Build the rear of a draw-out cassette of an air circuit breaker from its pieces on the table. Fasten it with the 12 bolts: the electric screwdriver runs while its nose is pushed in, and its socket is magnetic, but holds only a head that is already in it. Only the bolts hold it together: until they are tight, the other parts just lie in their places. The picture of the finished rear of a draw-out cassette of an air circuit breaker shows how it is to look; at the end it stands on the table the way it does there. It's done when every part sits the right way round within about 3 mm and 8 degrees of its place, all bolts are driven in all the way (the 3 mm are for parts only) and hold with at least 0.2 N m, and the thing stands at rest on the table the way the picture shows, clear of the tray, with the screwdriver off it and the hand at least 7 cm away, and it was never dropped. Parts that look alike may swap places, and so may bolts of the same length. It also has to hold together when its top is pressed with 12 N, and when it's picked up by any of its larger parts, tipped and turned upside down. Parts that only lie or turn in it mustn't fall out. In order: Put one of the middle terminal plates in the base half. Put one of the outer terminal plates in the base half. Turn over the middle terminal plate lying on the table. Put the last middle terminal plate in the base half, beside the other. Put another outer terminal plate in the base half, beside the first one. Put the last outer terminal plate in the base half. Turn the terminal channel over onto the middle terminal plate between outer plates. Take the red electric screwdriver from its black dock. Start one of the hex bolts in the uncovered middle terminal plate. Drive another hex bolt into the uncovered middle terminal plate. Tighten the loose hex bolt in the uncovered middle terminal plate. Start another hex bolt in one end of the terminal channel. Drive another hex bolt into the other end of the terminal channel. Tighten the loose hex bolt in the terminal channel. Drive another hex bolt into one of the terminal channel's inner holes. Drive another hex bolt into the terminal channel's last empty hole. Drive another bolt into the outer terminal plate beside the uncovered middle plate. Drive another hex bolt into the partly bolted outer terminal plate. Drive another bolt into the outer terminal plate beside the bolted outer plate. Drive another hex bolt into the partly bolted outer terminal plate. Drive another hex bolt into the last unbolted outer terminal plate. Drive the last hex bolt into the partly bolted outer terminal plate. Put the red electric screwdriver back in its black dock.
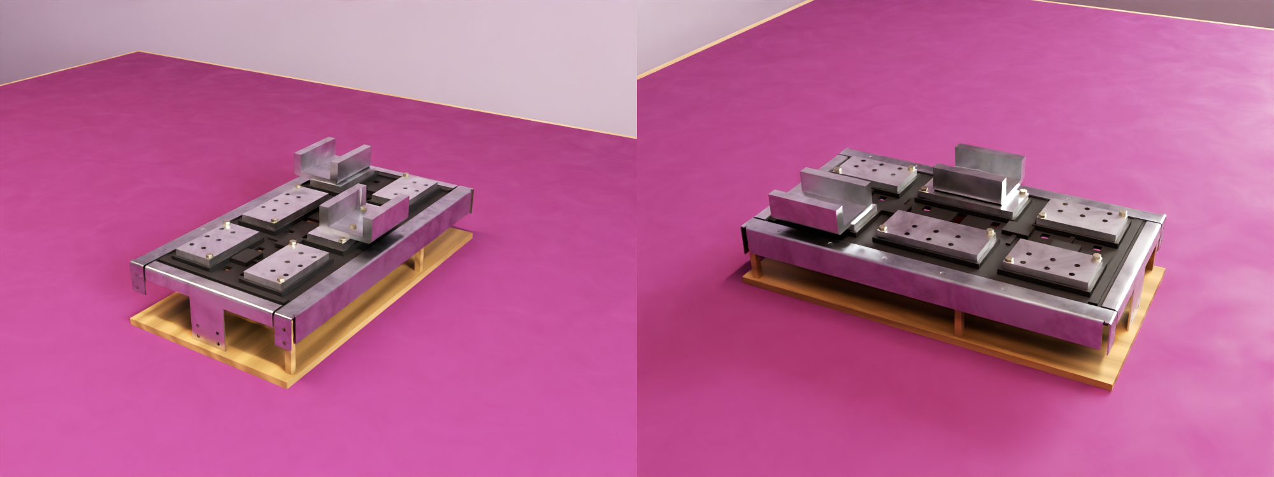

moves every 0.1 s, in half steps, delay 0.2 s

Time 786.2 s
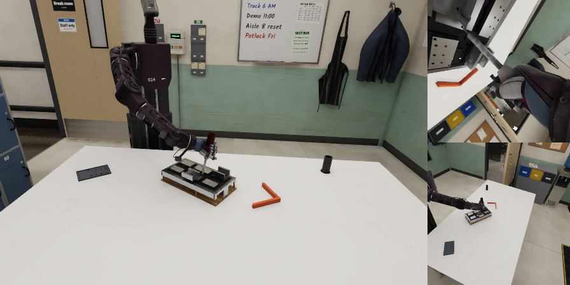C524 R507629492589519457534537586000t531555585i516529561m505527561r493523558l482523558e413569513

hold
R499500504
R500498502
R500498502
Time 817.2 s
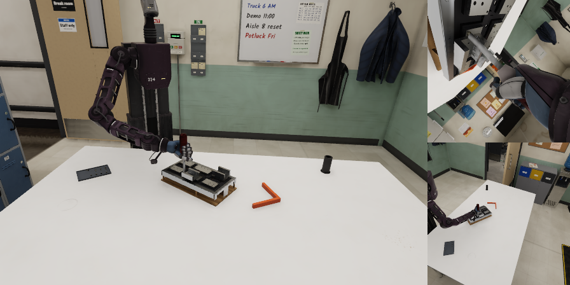C524 R478629490571505430568517571000t531555586i516529561m505527561r493523558l483523558e374599528

Rt497504497
Rl498511479
R501504504r498513488
hold
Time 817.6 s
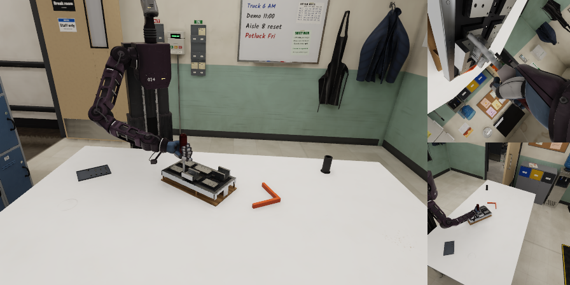C524 R478630490571506430568518571000t531555585i516529561m505527561r493523558l483523558e374599528

hold
hold
hold
hold
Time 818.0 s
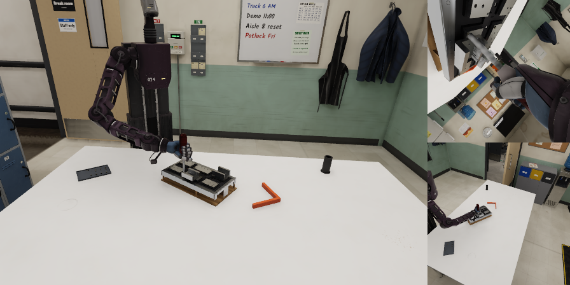C524 R478630490571505430568518571000t530555585i516529561m505527561r493523558l482523558e374599528

hold
Rl499512479
R502506501t498503499
hold
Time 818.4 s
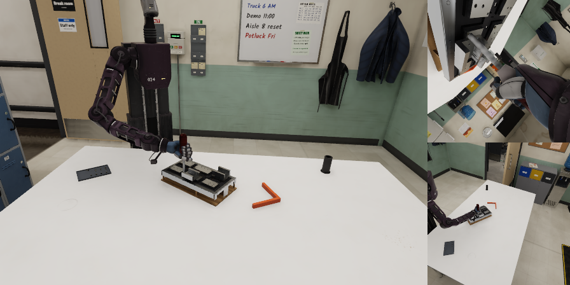C524 R478630490571505430568518571000t530555585i516529561m505527561r493523558l482523558e374599528

hold
hold
hold
hold
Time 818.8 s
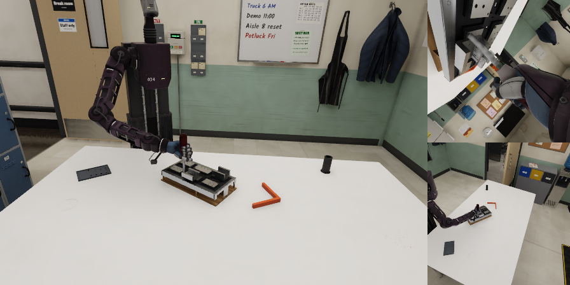C524 R478630490571506430568518571000t531555586i516529561m505527561r493523558l482523558e374599528

R501506504
Rr499513488
hold
Rt498503498
